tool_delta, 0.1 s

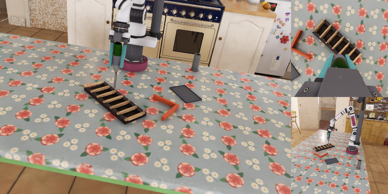R -68 482 1051, -5 97 -23, -98 0 19, 37. Camera 644, 6 51 86, 99 -12 0

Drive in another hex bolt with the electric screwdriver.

R496499500500500500463
